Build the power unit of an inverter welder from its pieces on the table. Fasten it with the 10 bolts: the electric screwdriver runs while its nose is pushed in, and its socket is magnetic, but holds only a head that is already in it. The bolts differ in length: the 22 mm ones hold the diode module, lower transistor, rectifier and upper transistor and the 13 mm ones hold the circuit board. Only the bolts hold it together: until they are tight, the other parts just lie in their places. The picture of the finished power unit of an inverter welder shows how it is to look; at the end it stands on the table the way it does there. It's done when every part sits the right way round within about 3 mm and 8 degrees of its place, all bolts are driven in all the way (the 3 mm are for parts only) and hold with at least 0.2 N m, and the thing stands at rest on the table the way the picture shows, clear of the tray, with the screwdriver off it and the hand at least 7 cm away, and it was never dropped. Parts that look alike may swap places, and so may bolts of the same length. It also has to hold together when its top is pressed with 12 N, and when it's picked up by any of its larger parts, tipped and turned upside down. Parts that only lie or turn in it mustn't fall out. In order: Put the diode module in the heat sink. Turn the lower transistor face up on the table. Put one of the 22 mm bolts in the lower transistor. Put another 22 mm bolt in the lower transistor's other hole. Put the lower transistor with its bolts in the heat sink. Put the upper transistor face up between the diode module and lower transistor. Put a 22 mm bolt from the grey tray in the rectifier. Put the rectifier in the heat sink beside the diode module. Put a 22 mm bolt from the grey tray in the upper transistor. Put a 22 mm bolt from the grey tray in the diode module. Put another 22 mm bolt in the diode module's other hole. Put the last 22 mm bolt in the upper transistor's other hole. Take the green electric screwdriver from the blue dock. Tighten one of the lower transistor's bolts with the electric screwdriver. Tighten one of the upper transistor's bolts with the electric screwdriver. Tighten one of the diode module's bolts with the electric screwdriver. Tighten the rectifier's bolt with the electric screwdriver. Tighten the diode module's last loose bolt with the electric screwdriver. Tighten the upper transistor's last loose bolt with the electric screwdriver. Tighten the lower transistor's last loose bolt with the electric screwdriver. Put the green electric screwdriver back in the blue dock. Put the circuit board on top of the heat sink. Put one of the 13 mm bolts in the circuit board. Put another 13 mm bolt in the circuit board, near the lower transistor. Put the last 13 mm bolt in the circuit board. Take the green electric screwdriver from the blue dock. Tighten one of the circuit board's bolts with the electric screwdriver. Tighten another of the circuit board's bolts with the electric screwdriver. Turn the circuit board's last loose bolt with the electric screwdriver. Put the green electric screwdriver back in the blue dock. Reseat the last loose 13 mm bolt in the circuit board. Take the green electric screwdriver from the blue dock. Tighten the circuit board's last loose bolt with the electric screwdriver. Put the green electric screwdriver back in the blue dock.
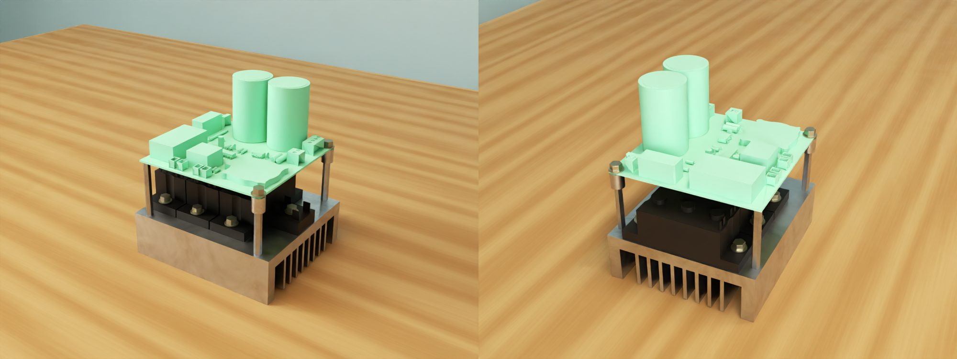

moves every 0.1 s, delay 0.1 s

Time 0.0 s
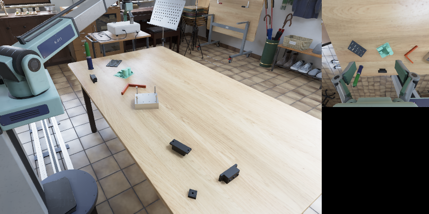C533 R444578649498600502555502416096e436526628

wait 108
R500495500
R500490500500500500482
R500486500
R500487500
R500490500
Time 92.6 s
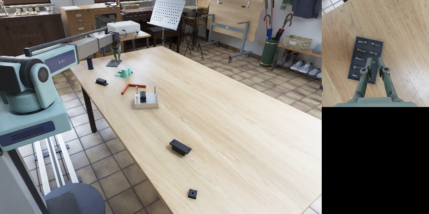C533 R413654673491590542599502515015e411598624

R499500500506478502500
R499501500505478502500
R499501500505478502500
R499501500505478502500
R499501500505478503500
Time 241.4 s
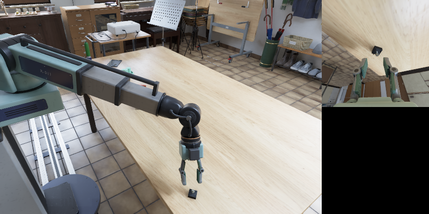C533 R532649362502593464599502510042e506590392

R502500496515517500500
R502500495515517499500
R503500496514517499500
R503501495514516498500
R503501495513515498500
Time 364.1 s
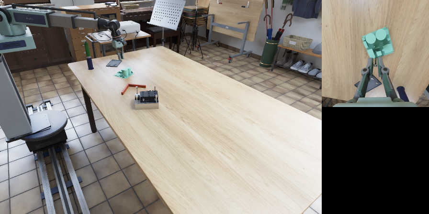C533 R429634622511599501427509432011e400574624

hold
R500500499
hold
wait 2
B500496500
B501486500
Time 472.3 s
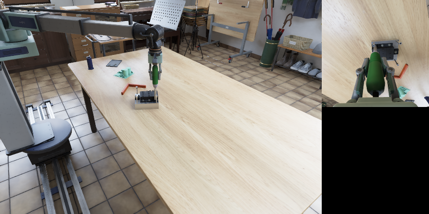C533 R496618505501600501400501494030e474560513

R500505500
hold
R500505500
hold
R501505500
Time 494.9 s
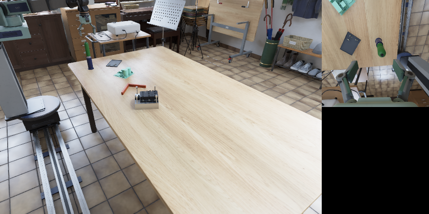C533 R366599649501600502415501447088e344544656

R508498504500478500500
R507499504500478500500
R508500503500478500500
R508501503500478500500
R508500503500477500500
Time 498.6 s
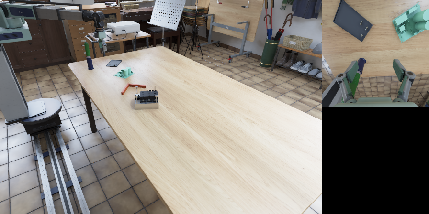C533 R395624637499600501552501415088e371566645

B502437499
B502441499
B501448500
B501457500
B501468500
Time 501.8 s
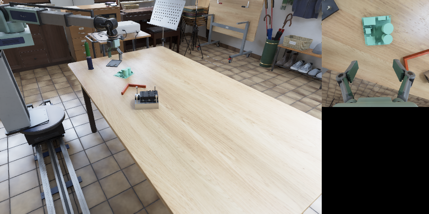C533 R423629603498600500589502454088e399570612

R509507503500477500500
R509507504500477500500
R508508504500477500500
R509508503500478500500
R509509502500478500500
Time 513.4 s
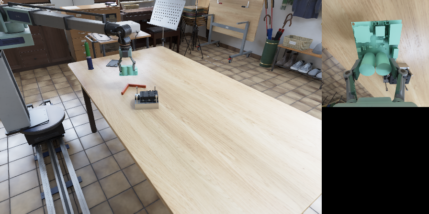C533 R452627550498600500599502511070e429568563

hold
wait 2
B500498500
B501490500
B501477500
B500463500
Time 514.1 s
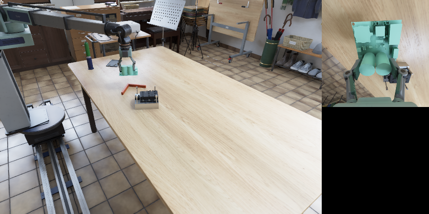C533 R453626549498600499599502511070e430568561

B501452500
B502443500
B502438501
R500500499 B502436501
B501438500
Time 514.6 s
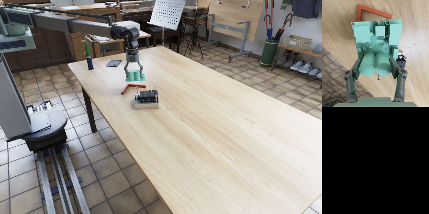C533 R467627527498600499599502511070e444568540

B501443500
B501451500
B501461500
B501474500
B500487500
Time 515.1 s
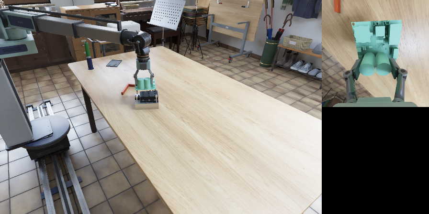C533 R483627503498600500599502511070e460568515

hold
hold
hold
hold
hold
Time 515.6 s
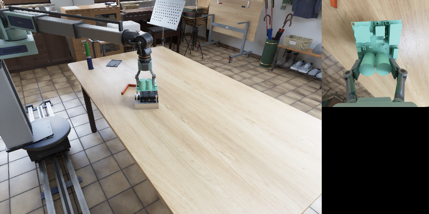C533 R484627501498600499599502511070e461568513

hold
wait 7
R499501501
R496504502
R495505502500501500500
hold
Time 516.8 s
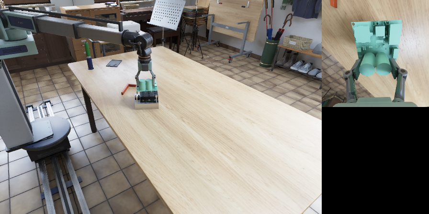C533 R484627501498600500599502511070e461569513

hold
hold
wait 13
R500500500
R500502500499500499500
R500504500
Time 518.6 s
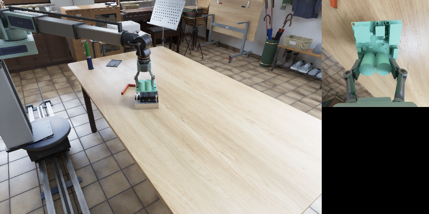C533 R483628501498600499599502510070e460570513

R500505500
R500506500
R500506500
R500506500
R500506500
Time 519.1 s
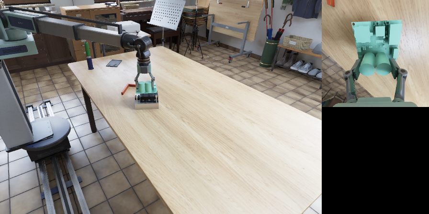C533 R483631501499600498600501510070e460572514

R500506500
R500506500
R500505500
R500504500
R500504500
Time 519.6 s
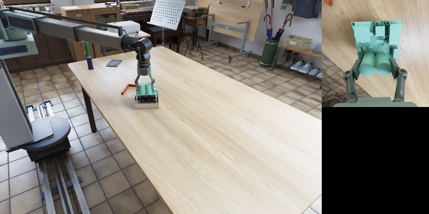C533 R483634501499600498600501510070e460574514

R500504500
R500504500
R500504500
R500499500
hold
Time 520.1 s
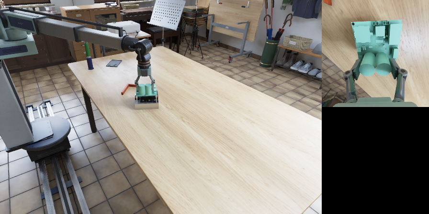C533 R483635501498600498599502510070e460575514

hold
hold
hold
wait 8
R500500500500500500514
hold
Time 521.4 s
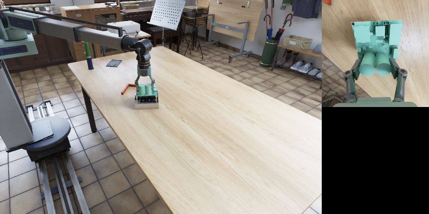C533 R483635501499600498600501510070e460575514

hold
hold
hold
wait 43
R500492500
R499481500
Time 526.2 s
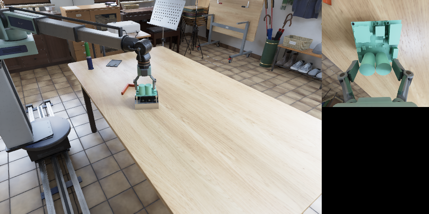C533 R483635501499600498600501510084e460575514

R498472509501504500500
R495469520503509500500
R493475531505514500500
R492482536506518500460
R492489536506520500460
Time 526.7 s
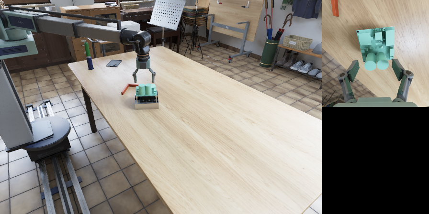C533 R482625506499600501600501502084e458567517

R492493535506521500460
R491496532506521500460
R491497531506521499473
R492498530506521498500
R492498531506521498500
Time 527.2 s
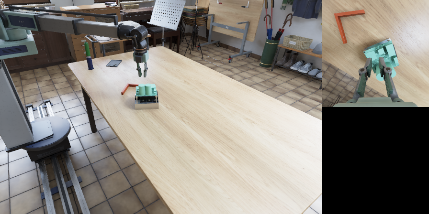C533 R478622521501600510596502472014e453564526

R492498531506521497500
R492499531506521497500
R492501530506522497500
R492504530506522497500
R492507530505521496500
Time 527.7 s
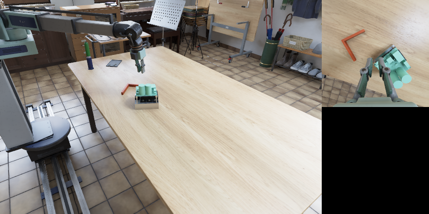C533 R475621534509598516583501444015e445564535

R492509531505521496500
R492513532505521495500
R491517532504521495500
R491527531504520495500
R492536531503519495500
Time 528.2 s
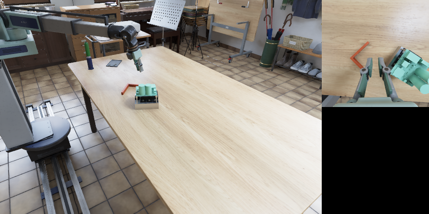C533 R471626547521596519562502421015e436569547

R493543529503516496500
R494545526502513497500
R495540519501510498500
R497533514501507498500
R498520508
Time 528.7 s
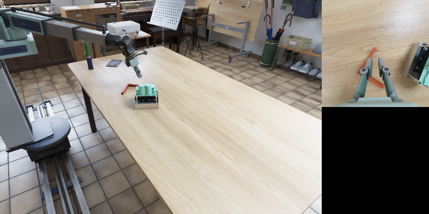C533 R468642559530594516543502410015e428585559

hold
R499503501
R500501500
hold
hold
hold
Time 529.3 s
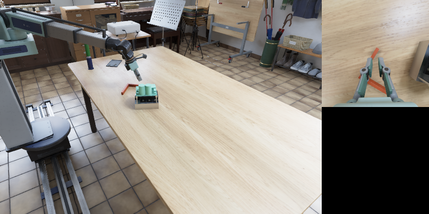C533 R468648561532594516540502408015e426589561

B500504500
B500513500
B500523500
B499533500
B499542500
B499550500
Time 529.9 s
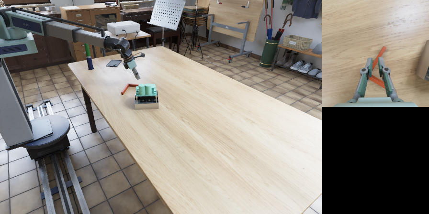C533 R463648568531594516540502408015e422589568

B499557500
B498562500
B498566500
B499568500
B499570500
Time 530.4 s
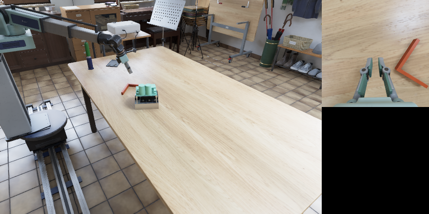C533 R446648594532594516540502408015e405589594

B498569500
B498567500
B498564501
B499559501
B499553500
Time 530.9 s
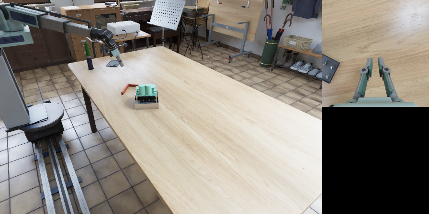C533 R427648625531594516540502408015e385589624

B499546500
B499538500
B499528500
B500518500
B500508500
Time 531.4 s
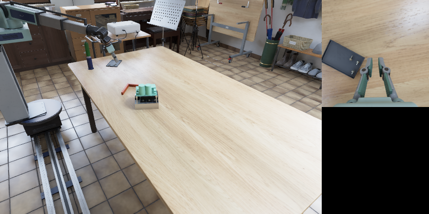C533 R414648644532594516540502408015e373589644

hold
hold
hold
hold
hold
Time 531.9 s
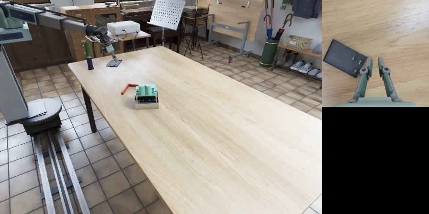C533 R414648646531594516540502408015e372589645

hold
hold
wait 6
R499500504500502499500
R497499511501506498500
R494498519501511497500
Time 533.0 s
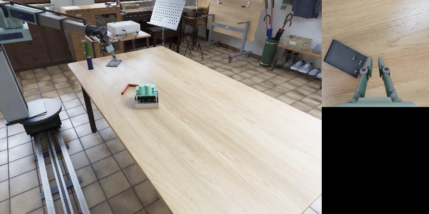C533 R413648646532593515539502408015e371589646

R492498524501516496500
R491500527501519495500
R491502528501521494500
R491509529501520494500
R491518529501519494500
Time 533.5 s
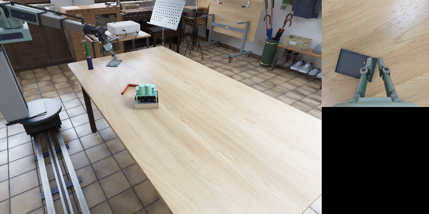C533 R410648657541591508515502401015e364590658

R492525524501515496500
R495526517500510497500
R497521509
hold
R499505501
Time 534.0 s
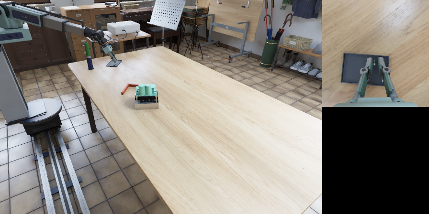C533 R408657665546589501498502400015e358599670

hold
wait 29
R500502501
R500504501
R500505502
R500505501
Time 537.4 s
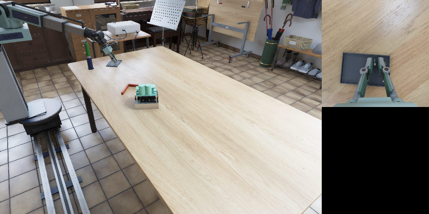C533 R408658665546589501499502400015e358600670

R500505501
R500506500
R501506500
R500506500
R500504500
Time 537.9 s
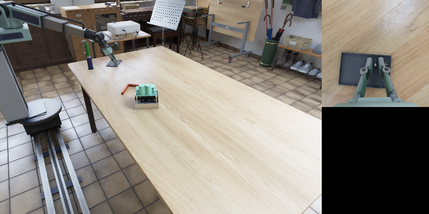C533 R408660666546589501499501400015e358602671

hold
R500501500
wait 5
R500500500500500500493
hold
hold
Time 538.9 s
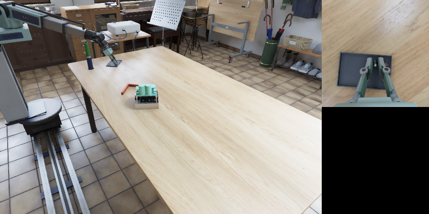C533 R408661666546589501499501400015e358603671

R500500500500500500496
hold
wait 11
R500496500
R500487499
R500479495500503502500
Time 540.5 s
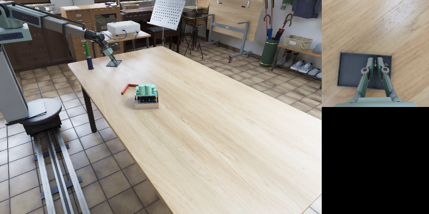C533 R408661666546589501499501400011e358603671

R501477487500507504500
R502480480501512507500
R503485475501515509500
R503488474501516511500
R502491474501517511500
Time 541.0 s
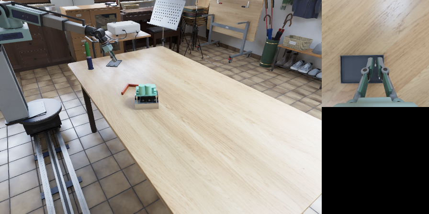C533 R408653660540591497487502401011e362595668

R501492474502517511500
R500491474503517511500
R500492474503517511500
R500494475503516510500
R501495479503513508500
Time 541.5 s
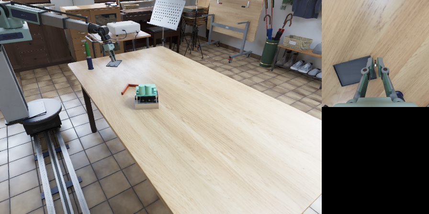C533 R408649649524597492463501407011e371589660

R501495484503510506500
R500497489502507504500
R500498494
hold
hold
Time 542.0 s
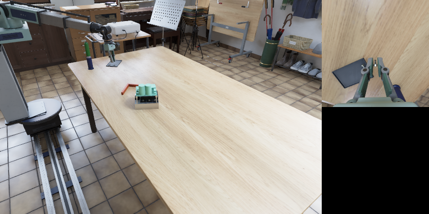C533 R408647643514599493450501413011e377587654

hold
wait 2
B500497500
B500489500
B501478500
B501467500
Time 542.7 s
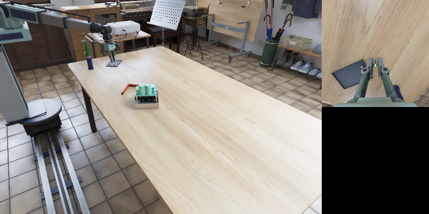C533 R409647641514599493450501413011e378587652

B501458499
B501451499
B501444499
B502438499
B502434499
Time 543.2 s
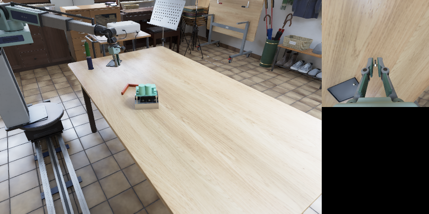C533 R423647619514599493450501414011e391587633

B501431499
B502430500
B502431500
B501434499
B502438499
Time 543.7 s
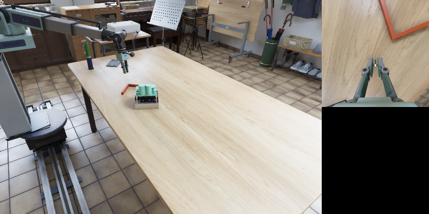C533 R443648588514599493450501414011e410587602

B502443499
B501450499
B501458499
B501467500
B501477500
